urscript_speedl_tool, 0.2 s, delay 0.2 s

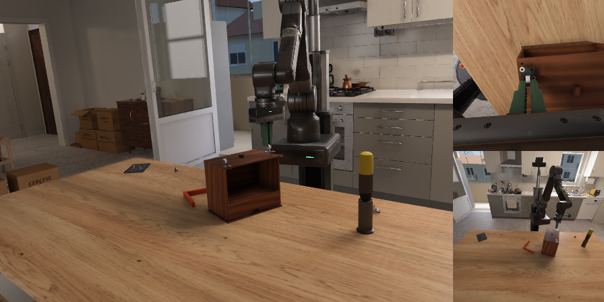R 119 277 1265, 0 100 1, -85 0 -53, 6. Base. Camera 503, -2 23 97, 100 7 0

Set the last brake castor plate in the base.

speedl(in_tool([0.005, -0.001, 0.010, 0.01, 0.02, 0.00]), a=5)
rq_move(242)
set_base([0.000, 0.000, 0.00])
